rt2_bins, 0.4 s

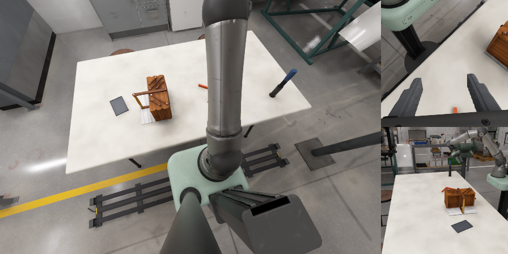R 445 -142 354, -46 44 -77, 69 73 1, 62. Base. Camera -11 134 803, 39 -11 -91, -28 -96 0

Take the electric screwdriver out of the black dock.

0 124 65 123 120 118 198 111 128 128 128
